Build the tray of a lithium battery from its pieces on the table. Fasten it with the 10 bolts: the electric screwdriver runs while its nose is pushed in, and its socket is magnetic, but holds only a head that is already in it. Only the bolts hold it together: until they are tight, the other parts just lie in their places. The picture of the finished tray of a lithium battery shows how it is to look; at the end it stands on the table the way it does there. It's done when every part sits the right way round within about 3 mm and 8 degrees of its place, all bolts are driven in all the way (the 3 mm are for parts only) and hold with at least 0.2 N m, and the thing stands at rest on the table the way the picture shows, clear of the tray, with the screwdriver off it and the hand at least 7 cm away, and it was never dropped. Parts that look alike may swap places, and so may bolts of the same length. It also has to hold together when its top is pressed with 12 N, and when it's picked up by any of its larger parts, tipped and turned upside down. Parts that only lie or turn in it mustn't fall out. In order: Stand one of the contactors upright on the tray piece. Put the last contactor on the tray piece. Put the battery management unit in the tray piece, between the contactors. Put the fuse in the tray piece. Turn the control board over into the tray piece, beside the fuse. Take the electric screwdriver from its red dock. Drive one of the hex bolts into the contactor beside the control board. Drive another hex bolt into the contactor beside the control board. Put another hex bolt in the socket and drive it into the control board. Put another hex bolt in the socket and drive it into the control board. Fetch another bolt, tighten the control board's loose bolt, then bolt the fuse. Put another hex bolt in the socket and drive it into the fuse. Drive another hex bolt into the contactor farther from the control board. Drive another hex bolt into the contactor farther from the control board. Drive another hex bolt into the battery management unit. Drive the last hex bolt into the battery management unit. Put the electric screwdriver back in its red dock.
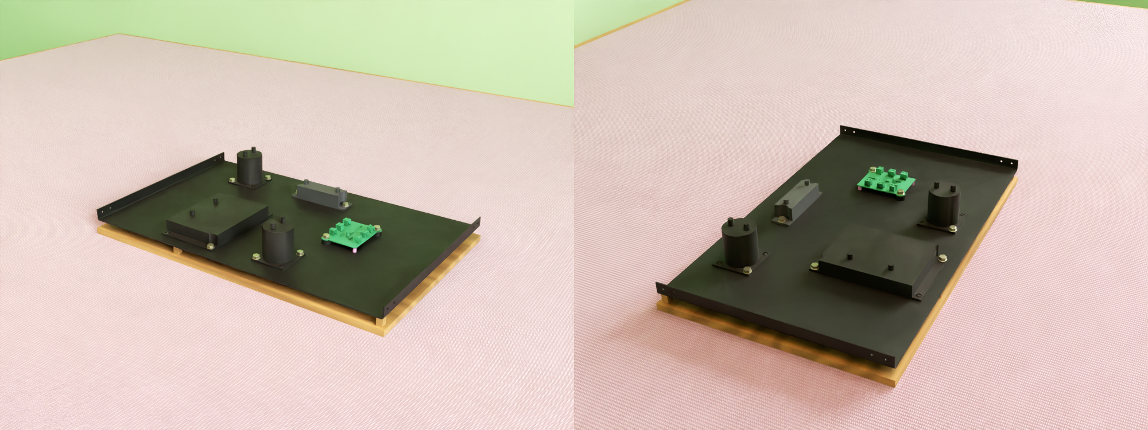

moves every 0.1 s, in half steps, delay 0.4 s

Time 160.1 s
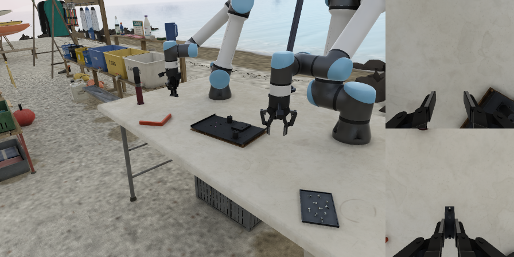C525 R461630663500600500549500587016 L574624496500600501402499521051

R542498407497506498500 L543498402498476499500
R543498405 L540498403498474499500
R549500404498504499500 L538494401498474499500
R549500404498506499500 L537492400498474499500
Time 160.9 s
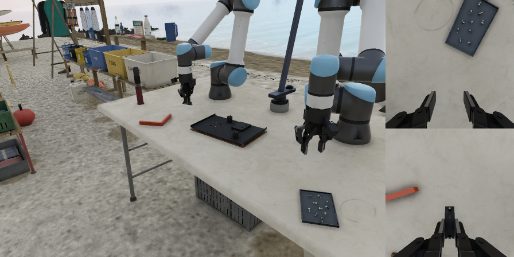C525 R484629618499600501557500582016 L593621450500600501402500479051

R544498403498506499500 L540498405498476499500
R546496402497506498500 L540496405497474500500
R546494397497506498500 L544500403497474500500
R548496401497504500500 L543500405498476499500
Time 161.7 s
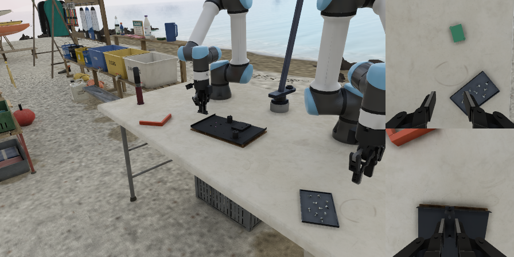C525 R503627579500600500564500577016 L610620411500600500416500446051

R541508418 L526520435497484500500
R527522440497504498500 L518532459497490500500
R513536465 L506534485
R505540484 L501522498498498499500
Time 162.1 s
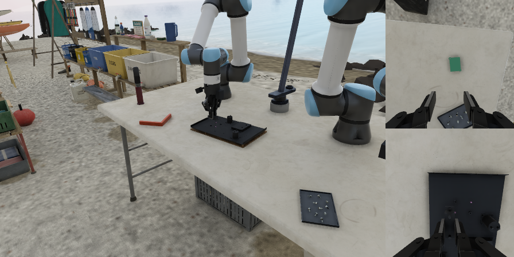C525 R514627558499600500567500574016 L618619390501600500428501431051

R499538494
R497524498499500502500 L500500500
hold
hold
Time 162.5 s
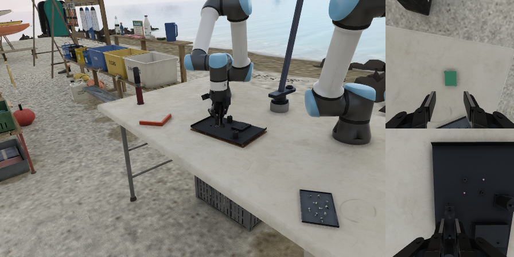C525 R520633547500600499569500572016 L622626382501600500432500426051

hold
hold
hold
hold
hold
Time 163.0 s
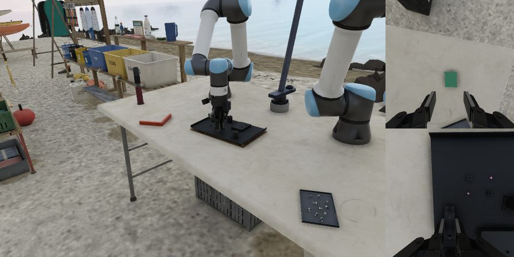C525 R520637547499600499569501572016 L622626382501600499433500426051

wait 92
R500502500 L500510500
R499506502498500499500 L500524497
R499510502 L500538497
R500510500498500499500 L500546497
R502510501 L500550497500498500500
R500508503 L501546498
R500506500 L500540500
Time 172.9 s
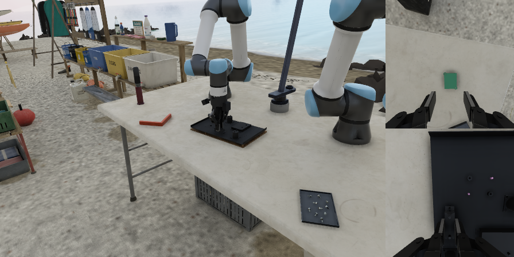C525 R519638547500600498569501572016 L622629382501600499433500426051

R500504500 L500534500
L500526500
R500502500 L500516500
L500510500
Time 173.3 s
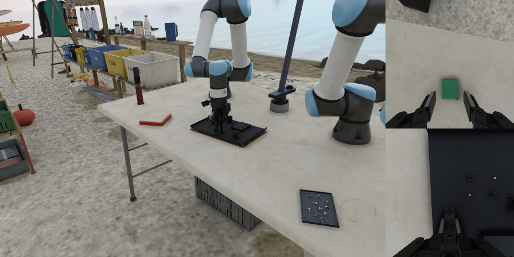C525 R520639547500600498569501572016 L622640382501600500433501426051

L500508500
hold
hold
hold
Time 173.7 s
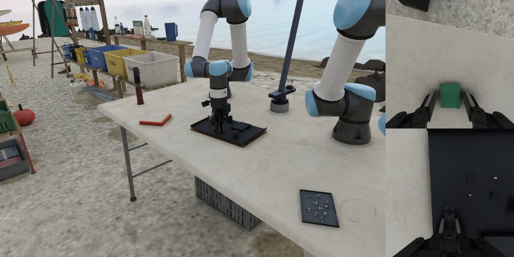C525 R519640547500600498569501572016 L622645382501600500433500426051

hold
hold
hold
hold
hold
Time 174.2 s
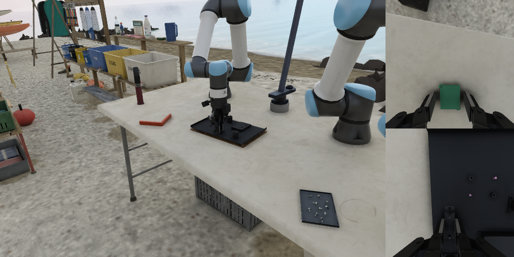C525 R519640547500600498569501572016 L622645382501600499433500426051

hold
R500502500498500499505 L500500500
L500496500
R500500500500500500515 L500492500
R500500500500500500503
R500500500500500500494 L500498500500500500475
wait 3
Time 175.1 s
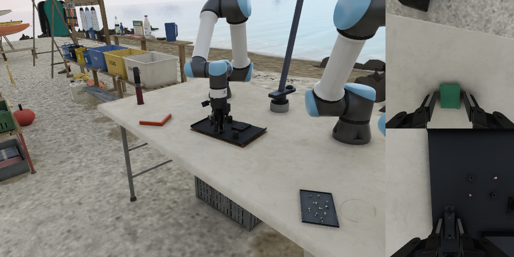C525 R519640547500600498569501572031 L622644382501600500433500426051

hold
hold
L500502500500500500490
hold
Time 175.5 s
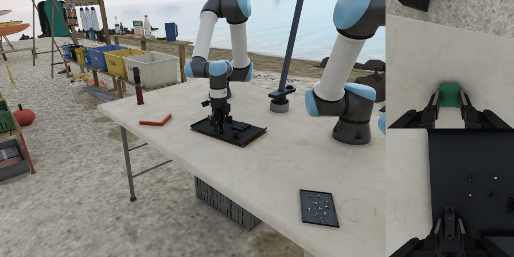C525 R519640547500600498569501572027 L622644382501600500433500426033

hold
hold
hold
hold
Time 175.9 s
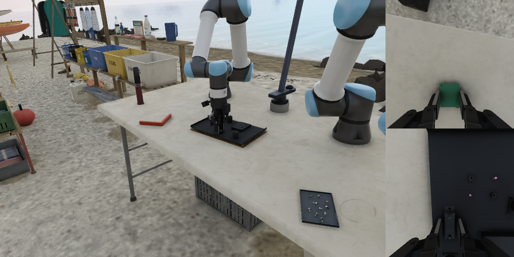C525 R519640547500600498569501572027 L622644382501600499433500426033

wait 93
L500500500
R500494500 L500492500
R502484501 L499478502
R500464500500498500500 L496458509503500500500
R501444498498496499520 L490446520507500500500
R507438498493486500500 L481446543517498500500
R516444499489474502500 L471454566526498499500
R523456499482462504500 L466462582532498497500
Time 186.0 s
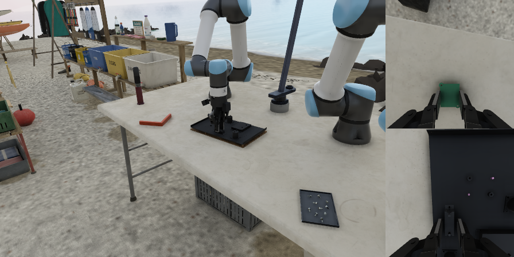C525 R520636547500600498569501573027 L621639383501600500433501426032

R527466497478452506500 L463472590537498497500
R530472497476446509500 L462476594538496499500
R530474497475444514500 L462474594538496499500
R528476499474446515500 L462476591538498499500
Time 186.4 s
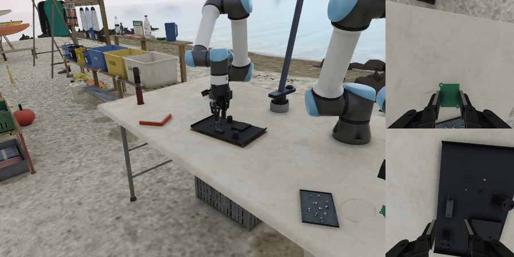C525 R522625547500600491558507581047 L616630393501599513434510426032

R528474499474448518500 L462476591538498496500
R528472499474448521500 L458476591538496496500
R531472498476450522500 L456474589537496497500
R531472498477450525500 L456474592540496497500
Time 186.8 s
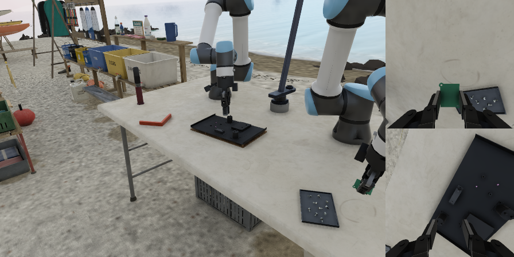C525 R528618546499596473519527594047 L608624413502592538436531430032

R531474498475450527500 L459474592540498497500
R530474497476454529500 L459474592537498497500
R530474497476456532500 L458474593537498497500
R530474497475456534500 L459476592538498496500
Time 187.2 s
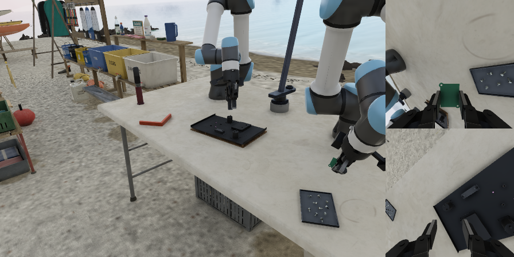C525 R536611546498588452471545584047 L598618436503577564439552441032

R531474498475456537500 L461476593538496496500
R531476498476460539500 L463474590538496496500
R531476498475462541500 L463472590538498496500
R530476497476464542500 L460474590538498496500
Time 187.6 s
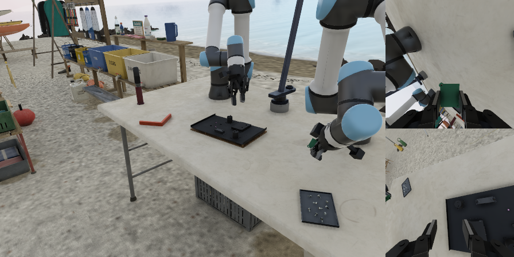C525 R542606546497579438438547562047 L590613453504560580441566454032

R531476498478466543500 L455476591538498496500
R528474499477468545500 L455478591538498496500
R528472499475470547500 L458478591536498495500
R530472497476472549500 L460478590536498495500
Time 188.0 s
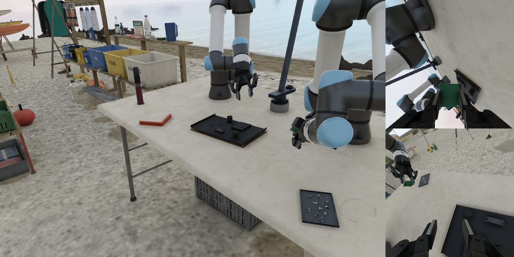C525 R550599546496563422408529527047 L581607476505533594444579475032

R531472495476474549500 L462476589535498496500
R528474496477478551500 L463474587536498495500
R528476496476480552500 L461472586536498495500
R522482487481484543500 L465476574532498497500
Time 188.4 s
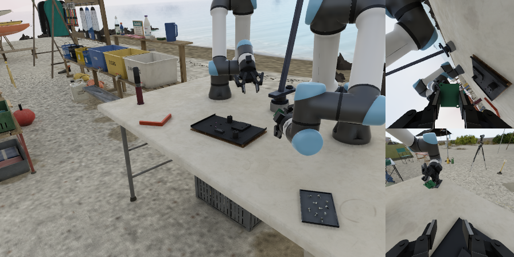C525 R557592546496547412400495502047 L572602496505506600447585498032

R516492475485490531500 L471484559525498496500
R509502467491494518500 L482492534515498496500
R505508469 L493498512
R501506478
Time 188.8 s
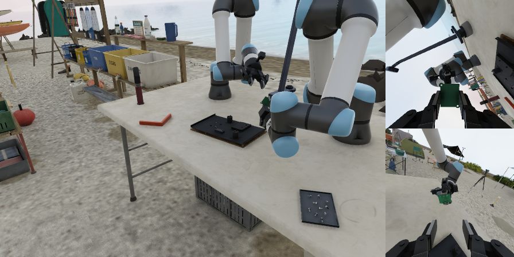C525 R562588545495532405408462492047 L564597512505484599450585517032

R499502492498500499500
R500502500
hold
hold
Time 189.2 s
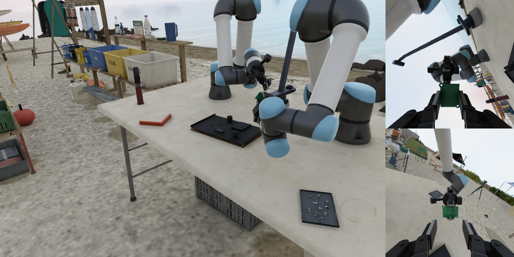C525 R564588539496527404413451491047 L561595518504475597451584524032

hold
hold
hold
hold
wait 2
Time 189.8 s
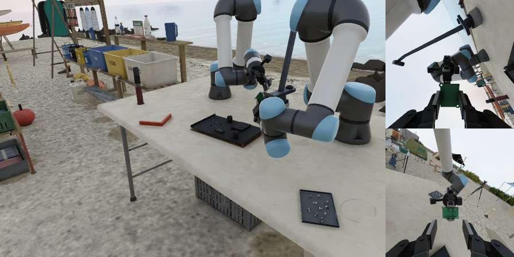C525 R564588539496526404413452491047 L561595518504475597451584524032

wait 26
R499502492
R497504480
R497506470500498500500
R496506465
R496510465
R497510463
R498508466
R500508473
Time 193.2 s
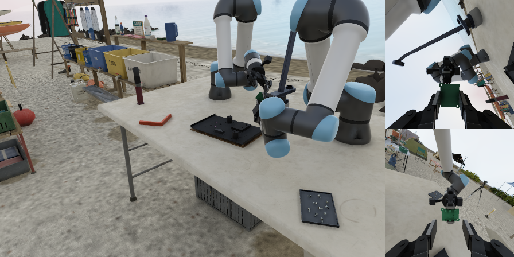C525 R564589535496526404413452490047 L561595518504475597451584524032

R500506480
R500504487
R499502494
R501502498
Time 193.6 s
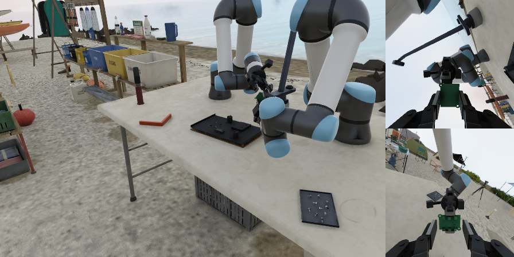C525 R563591526496526404413452490047 L561595518504475597451584524032

hold
R500500500500500500476
hold
hold
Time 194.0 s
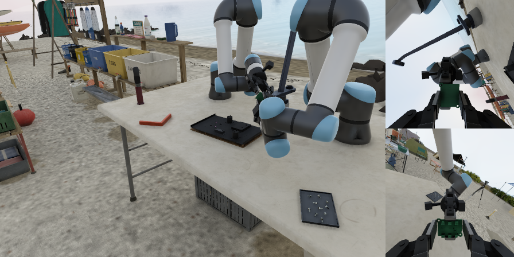C525 R563592523496526404413452490047 L561595518504475597451584524032

hold
L499500502503500500500
hold
hold
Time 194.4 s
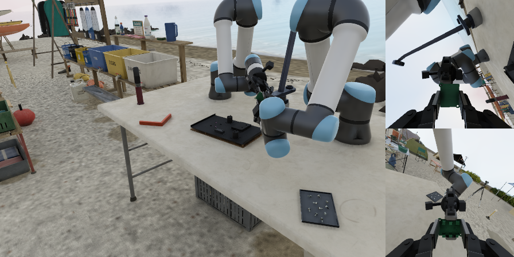C525 R563592524497526404413452490032 L561595518504475597451584524032

R501500498500500500490 L500498503
hold
hold
hold
